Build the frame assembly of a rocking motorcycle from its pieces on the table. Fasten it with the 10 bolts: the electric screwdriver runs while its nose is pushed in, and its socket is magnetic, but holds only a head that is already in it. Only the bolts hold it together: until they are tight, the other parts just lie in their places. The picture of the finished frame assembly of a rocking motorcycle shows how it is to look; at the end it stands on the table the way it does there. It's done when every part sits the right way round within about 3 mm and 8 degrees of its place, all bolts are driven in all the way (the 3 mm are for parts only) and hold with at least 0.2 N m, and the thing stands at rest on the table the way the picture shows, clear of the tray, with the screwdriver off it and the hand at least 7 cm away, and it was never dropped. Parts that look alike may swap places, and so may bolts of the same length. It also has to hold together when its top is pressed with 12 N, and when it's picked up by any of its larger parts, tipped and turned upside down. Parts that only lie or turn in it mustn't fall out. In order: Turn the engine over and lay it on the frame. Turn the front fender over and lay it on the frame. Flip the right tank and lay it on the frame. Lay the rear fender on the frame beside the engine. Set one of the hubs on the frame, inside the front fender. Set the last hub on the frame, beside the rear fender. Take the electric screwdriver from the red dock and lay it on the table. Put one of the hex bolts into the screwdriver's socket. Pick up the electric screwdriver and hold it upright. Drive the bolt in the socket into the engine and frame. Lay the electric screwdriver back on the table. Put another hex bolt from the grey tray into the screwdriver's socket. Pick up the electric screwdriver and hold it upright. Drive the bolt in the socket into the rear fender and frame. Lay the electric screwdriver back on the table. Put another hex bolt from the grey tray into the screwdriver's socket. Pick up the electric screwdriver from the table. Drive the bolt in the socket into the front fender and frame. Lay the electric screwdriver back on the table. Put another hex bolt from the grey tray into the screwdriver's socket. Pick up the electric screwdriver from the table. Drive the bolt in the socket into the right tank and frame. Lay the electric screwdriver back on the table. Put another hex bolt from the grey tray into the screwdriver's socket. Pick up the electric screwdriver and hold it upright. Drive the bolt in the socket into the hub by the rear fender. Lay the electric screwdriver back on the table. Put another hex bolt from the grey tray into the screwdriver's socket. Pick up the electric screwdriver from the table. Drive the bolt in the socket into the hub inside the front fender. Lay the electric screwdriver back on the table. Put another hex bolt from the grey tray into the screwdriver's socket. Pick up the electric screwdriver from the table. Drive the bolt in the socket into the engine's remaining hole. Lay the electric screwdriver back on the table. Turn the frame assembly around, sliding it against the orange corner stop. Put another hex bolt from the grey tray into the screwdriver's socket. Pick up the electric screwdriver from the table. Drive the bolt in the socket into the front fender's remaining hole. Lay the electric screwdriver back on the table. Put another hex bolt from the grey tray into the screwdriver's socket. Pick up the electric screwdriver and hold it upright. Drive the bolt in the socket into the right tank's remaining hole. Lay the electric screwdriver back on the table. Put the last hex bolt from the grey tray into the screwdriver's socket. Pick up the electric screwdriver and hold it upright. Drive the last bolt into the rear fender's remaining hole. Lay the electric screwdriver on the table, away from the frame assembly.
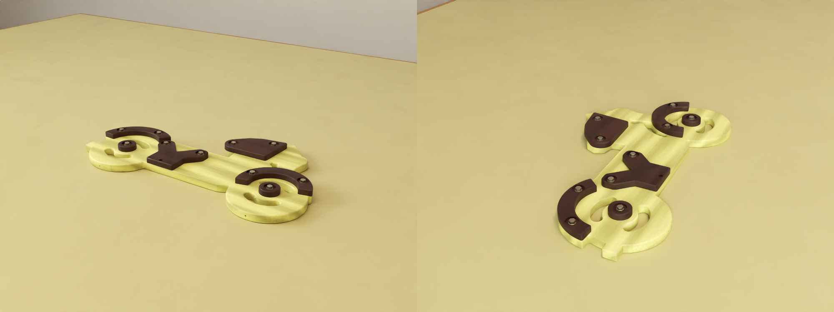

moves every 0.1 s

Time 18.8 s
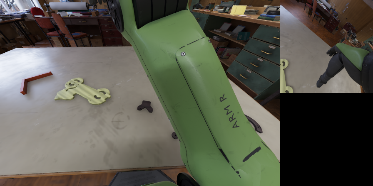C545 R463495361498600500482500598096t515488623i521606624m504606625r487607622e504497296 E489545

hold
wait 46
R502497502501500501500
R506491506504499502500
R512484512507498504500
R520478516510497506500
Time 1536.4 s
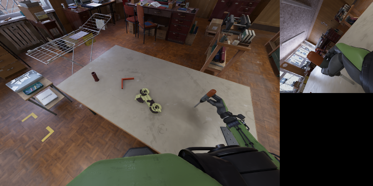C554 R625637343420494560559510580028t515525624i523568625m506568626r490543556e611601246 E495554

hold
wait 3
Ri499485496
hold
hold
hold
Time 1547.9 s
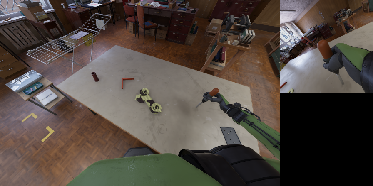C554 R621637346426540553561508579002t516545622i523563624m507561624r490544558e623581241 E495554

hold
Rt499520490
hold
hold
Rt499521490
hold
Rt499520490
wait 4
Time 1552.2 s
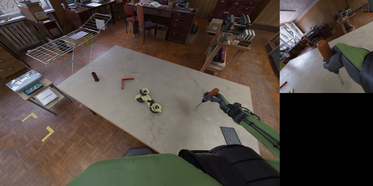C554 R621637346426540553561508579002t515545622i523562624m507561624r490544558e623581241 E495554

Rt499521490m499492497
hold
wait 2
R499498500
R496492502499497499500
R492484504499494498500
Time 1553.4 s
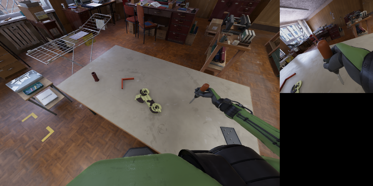C554 R601630350423545546549495587002t515545622i523563624m506561624r490544558e624578242 E495554

R450500507510500494500
R451500508510503495500
R451500509509506497500
R451499511508508499500
R453498513507509500500
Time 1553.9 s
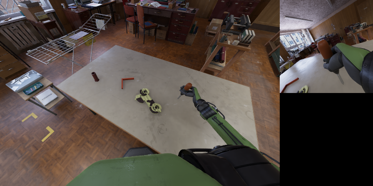C554 R576630355431540560556478580002t515545622i523562624m506561624r490544558e611601237 E495554

R453494514505508500500
R454490513504507500500
R460488512503505500500
R467488509502504499500
R480491505i499494498
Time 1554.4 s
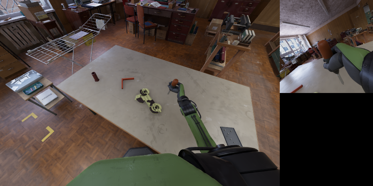C554 R555626361438537569564474572002t515545622i523562624m506561624r490544558e587622240 E495554

R492495501
R500499499500500500500
Rm500492496
Ri500496499
R499499499
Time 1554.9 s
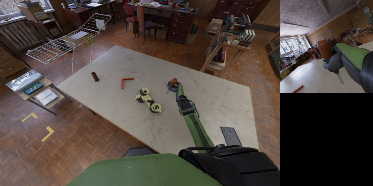C554 R554625362438537569565474572001t515545622i523562623m507561624r490544558e584624240 E495554

hold
B500500502
R495499499 B500500514
R485499501502500500500 B500500531
R474499504503500499500 B500500543
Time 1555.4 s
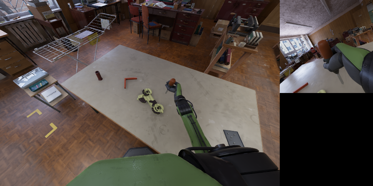C554 R550625362438535570565473571001t515545622i523562623m507561624r490544558e581625239 E495554

R474500505 B500500541
R489499502 B500500526
R511498496499500500500
R527498493498499500500
R526499494498499501500
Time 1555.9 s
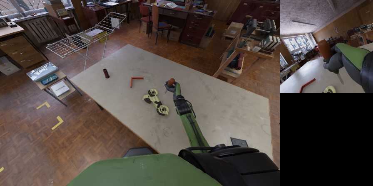C554 R552625362438536570564473571001t515545622i523562623m507561624r490544558e579626241 E495554

R514499497498500500500
R504499499
hold
R500499500500500500500
hold
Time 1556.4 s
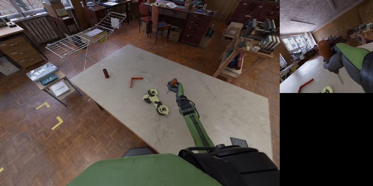C554 R554625361438537569565474572001t515545622i523562623m507561624r490544558e584624240 E495554

hold
hold
hold
hold
hold
R498500502499501500500
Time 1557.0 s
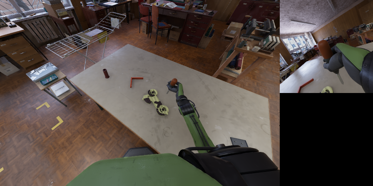C554 R554625362438537569565474572001t515545622i523562623m507561624r490544558e584624240 E495554

R492504508498503500500
R483507515495505500500
R472509520493505500500
R463508521492503501500
R457505519491501502500
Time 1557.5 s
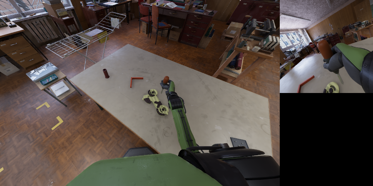C554 R544629369442542570570481569001t515545622i523562623m507561624r490544558e565630248 E495554

R457502516492499502500
R461503513493498502500t500521490m499492496
R470507509494498501500
R483511505496498500500
R494512501
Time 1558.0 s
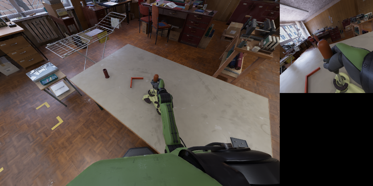C554 R527633376439548563568491573001t515545622i523562623m506561624r490544558e547632257 E495554

R499507499499500500500
hold
hold
hold
hold
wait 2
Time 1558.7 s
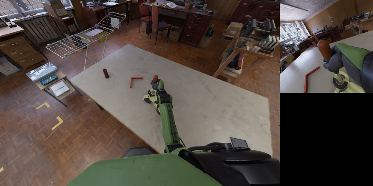C554 R526635375439549562568492573001t515545622i523562623m506561624r490544558e546632257 E495554

hold
hold
hold
hold
hold
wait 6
